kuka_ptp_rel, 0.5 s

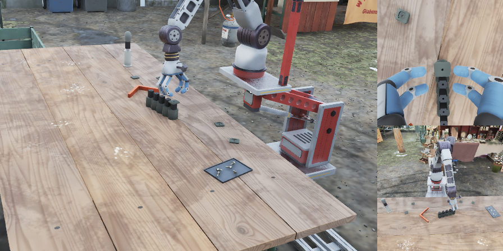R joints -14 34 109 17 39 -14, 793 175 867, -5 18 -98, 97 26 0, 47, tips 18 -32 130, 18 31 131, -18 31 130, -18 -31 130. Torso joints 380. Base. Camera 1541 1689 1544, -43 -79 -44, -89 45 7

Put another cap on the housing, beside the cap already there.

PTP_REL {A1 12.79, A2 -1.14, A3 2.97, A4 2.00, A5 1.13, A6 -13.21}
